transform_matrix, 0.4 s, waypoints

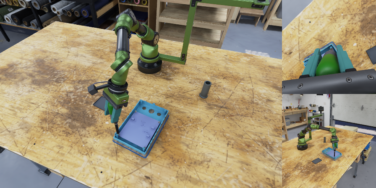R 592 44 949, 29 -17 -94, -50 -87 0, 37. Camera 924 304 1481, -65 -26 -72, -36 93 -2
matrix: 0.817 -0.500 0.286 0.592 -0.472 -0.866 -0.167 0.044 0.331 0.002 -0.943 0.949; gripper: 0.037

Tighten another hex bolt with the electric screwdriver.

matrix: 0.817 -0.501 0.286 0.593 -0.472 -0.866 -0.167 0.043 0.331 0.002 -0.943 0.941; gripper: 0.027
